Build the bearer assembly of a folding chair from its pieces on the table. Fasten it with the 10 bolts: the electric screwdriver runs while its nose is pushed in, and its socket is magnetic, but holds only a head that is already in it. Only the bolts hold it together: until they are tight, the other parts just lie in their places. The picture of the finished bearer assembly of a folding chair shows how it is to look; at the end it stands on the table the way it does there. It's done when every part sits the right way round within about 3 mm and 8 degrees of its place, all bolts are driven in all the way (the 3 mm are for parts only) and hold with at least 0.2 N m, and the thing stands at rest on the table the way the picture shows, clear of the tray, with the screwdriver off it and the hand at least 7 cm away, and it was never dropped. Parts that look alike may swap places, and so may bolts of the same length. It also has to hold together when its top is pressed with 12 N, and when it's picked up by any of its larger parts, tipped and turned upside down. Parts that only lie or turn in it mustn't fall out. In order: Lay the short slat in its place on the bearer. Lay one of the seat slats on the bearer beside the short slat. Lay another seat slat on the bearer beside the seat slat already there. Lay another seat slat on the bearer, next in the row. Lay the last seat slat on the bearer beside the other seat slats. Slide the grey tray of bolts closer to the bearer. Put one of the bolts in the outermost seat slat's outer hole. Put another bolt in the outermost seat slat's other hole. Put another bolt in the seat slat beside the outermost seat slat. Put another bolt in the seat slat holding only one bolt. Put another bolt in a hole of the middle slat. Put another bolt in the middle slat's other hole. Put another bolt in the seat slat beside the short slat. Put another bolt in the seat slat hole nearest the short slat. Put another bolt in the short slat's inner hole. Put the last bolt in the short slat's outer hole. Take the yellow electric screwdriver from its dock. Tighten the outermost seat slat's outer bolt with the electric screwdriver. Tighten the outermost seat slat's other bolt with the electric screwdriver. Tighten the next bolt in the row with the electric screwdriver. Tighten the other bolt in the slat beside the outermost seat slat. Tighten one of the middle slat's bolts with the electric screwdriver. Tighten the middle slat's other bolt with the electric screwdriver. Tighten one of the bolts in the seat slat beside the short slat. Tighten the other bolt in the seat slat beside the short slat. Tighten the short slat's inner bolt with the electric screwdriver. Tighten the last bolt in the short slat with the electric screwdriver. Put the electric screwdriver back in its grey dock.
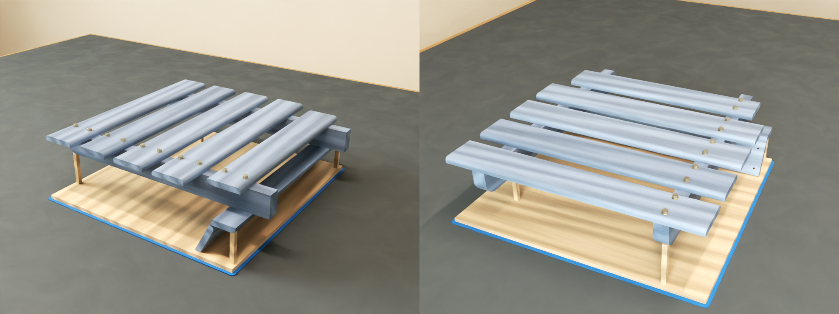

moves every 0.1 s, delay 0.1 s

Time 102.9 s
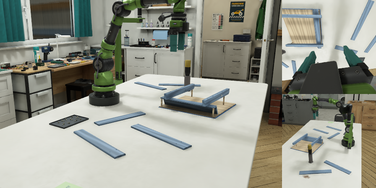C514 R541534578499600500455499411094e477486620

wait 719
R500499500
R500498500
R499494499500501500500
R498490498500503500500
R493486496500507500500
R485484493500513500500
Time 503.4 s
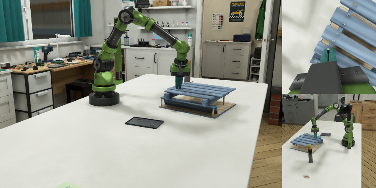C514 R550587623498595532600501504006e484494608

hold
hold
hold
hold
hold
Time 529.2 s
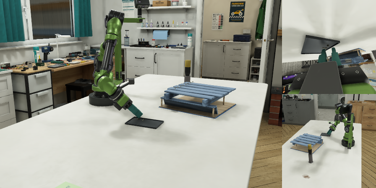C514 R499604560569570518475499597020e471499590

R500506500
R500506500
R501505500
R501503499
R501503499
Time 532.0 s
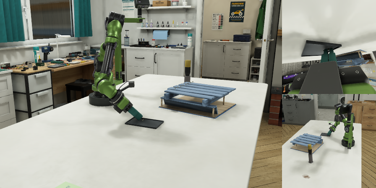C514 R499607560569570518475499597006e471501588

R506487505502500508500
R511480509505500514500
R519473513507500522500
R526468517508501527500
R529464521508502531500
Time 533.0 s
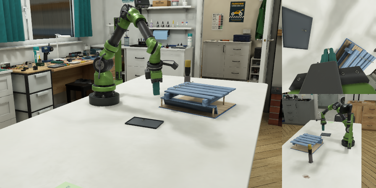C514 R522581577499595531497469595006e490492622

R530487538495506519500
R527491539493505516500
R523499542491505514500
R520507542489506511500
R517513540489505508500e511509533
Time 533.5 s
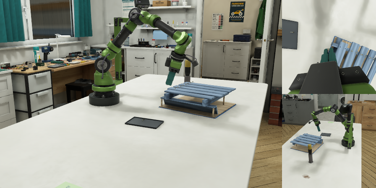C514 R536577597472594520515484597006e498496636

R514515534490504506500
R510515526492503504500
R507513516495502502500
R503510508497502501500
R501506503
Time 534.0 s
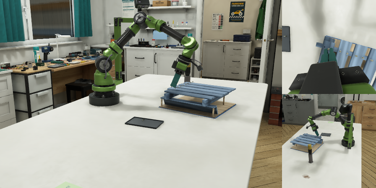C514 R542584611464593508522500598006e502501646

R501503500
R501502500
hold
hold
hold
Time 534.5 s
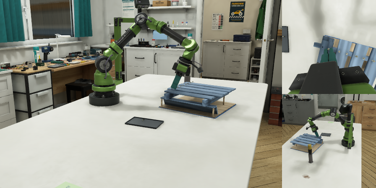C514 R543585611464593508523501597006e503501647

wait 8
R500501500
R500502500
R501502501
R501502501
R501502501
R501502501
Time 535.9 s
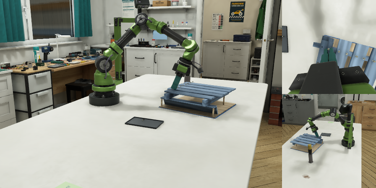C514 R543586612464593508523501597006e503502647

R501502501
R500501502
R498501502
R497501501
hold
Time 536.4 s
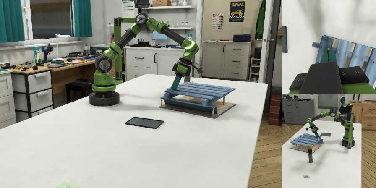C514 R543587612465593507523501597006e503502647

R499501499
hold
R501501498
R501501499
R502500500
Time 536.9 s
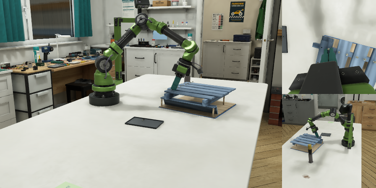C514 R543587612464593508523501597006e504502647

R501501501
R500502501
hold
R499502500
hold
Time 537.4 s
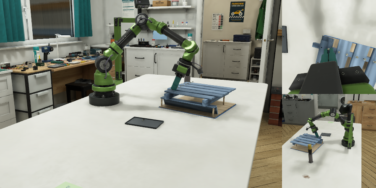C514 R543587612464593507523501597006e503502647

hold
R500502500
hold
hold
hold
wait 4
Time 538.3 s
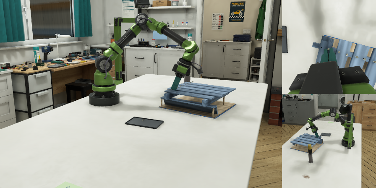C514 R543587612464593508523501597006e503502647

hold
hold
hold
hold
hold
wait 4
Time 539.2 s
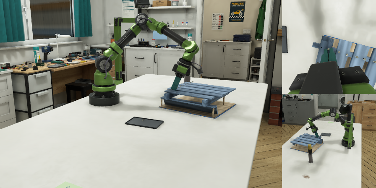C514 R543587612464593508523501597006e503502647

hold
hold
hold
hold
hold
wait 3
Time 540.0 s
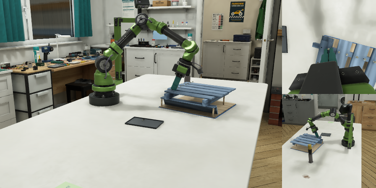C514 R543587612464593508523501597006e503502647

hold
hold
hold
hold
hold
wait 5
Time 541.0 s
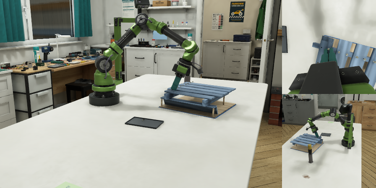C514 R543587612464593508523501597006e503502647

R500502500500500500514
R500502500500500500506
hold
hold
hold
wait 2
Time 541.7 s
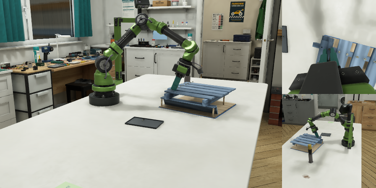C514 R543587612464593507523501597012e504502647

R499501501501499500500
R499498501
R499495500501496500500
R499491497501492499500
R498490494502485499500
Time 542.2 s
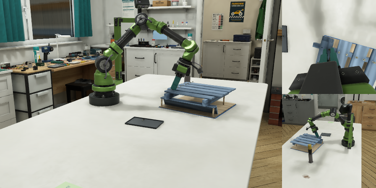C514 R542586612464593507518500598012e502501646

R496491491504479499500
R495491488505474499500
R495492487505471499500
R494493487505470500500
R493493486505470501500
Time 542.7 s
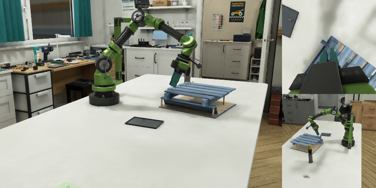C514 R540581606465594498474492596012e498496643

R493493485505470502500
R493493485505469503500
R493494484505470503500
R492495484505470503508
R490497485504470504500
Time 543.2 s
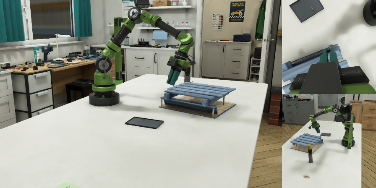C514 R536577598465593488428481566012e493492639

R489500487504470505500
R488502487505470506500
R487504485505470507500
R487505485504470508500
R487507485504471508500
